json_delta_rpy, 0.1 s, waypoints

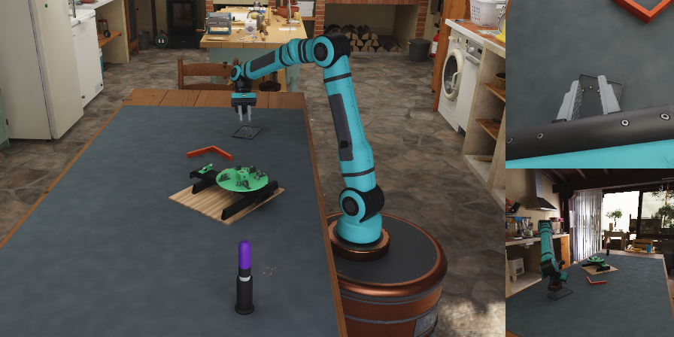R 551 -348 79, -14 70 -70, 98 20 1, 26. Base. Camera 379 1782 846, 6 -90 -43, -100 -7 1

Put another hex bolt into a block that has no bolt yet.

{"arm": {"position": {"x": 1.9, "y": -58.8, "z": -20.5}, "rotation": {"roll": 0.6, "pitch": 0.5, "yaw": 0.3}}, "base": {"forward": 0.4, "left": -0.8, "turn_left": 0.0}}
